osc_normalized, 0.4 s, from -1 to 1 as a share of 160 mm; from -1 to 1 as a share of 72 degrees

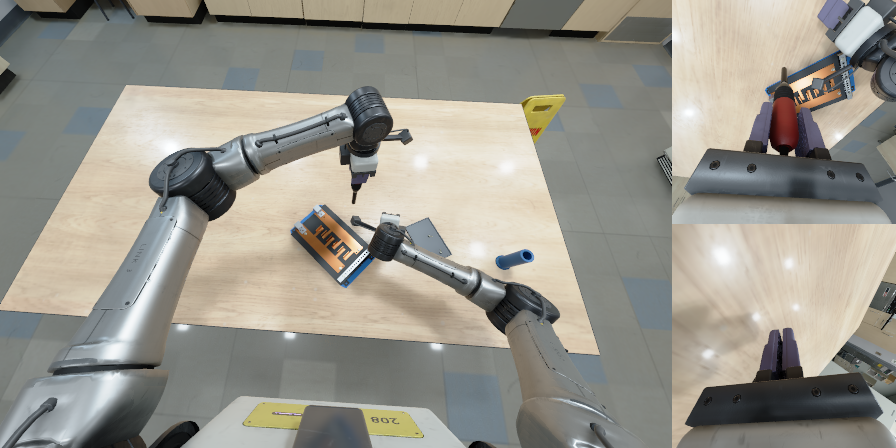R 494 -158 52, 63 -25 -74, 76 -4 65, 3. L 543 -35 256, 0 1 -100, -99 -16 0, 29. Base. Camera 216 3 734, 36 2 -93, 5 -100 0

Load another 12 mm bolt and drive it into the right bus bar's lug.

[0.068, 0.359, 0.022, -0.353, 0.015, 0.306, 1.00, 0.000, 0.000, 0.000, 0.000, 0.000, 0.000, 1.00, 0.000, 0.000, 0.000]
